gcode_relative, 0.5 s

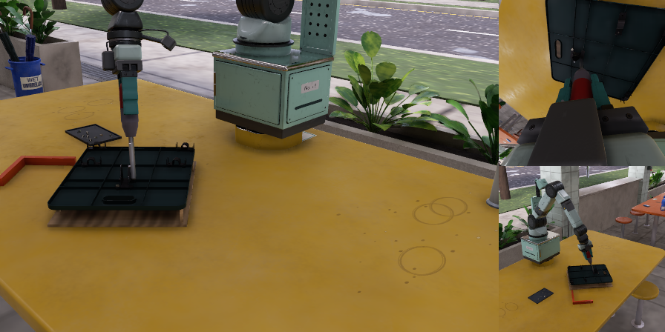R 470 18 186, 17 24 -96, -42 -86 -29, 35. Camera 1030 854 479, -69 -61 -39, -67 74 2

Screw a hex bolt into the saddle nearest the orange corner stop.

G91 G1 X-16.5 Y-21.7 Z-10.8 A9.1 B-6.8 C-0.4 S25.4
